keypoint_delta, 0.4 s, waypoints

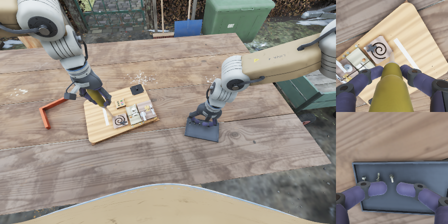R 147 569 302, -11 99 3, 95 11 -29, 12, tips 0 -15 130, 0 14 130. L -255 430 320, -1 100 -1, -98 -1 19, 21, tips 0 19 145, 0 -19 146. Base. Head 0 57. Camera 586, 0 84 54, 100 0 0

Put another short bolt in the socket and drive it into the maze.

R500500500i500500500 L501505500514500497485499502t500471485i500542473 B500500500
